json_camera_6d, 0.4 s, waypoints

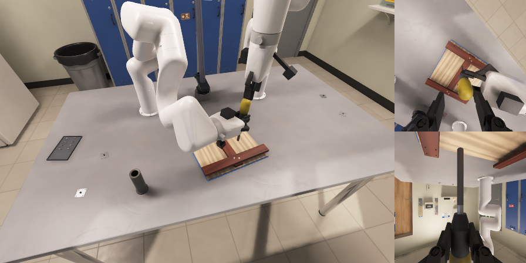R 163 -52 670, 72 -29 63, -68 -51 53, 29. L 185 -142 600, 1 71 70, -56 58 -59, 53. Camera 658, -2 -71 -71
{"right": {"position": [0.163, -0.052, 0.670], "rotation": [-0.170, 0.809, 0.563, -0.676, -0.512, 0.531], "gripper": 0.029}, "left": {"position": [0.185, -0.142, 0.600], "rotation": [0.830, 0.385, -0.402, -0.557, 0.583, -0.591], "gripper": 0.053}}

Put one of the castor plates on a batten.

{"right": {"position": [0.104, -0.043, 0.648], "rotation": [-0.275, 0.769, 0.578, -0.461, -0.633, 0.623], "gripper": 0.000}, "left": {"position": [0.272, -0.150, 0.643], "rotation": [0.986, 0.104, -0.129, -0.165, 0.695, -0.700], "gripper": 0.018}}
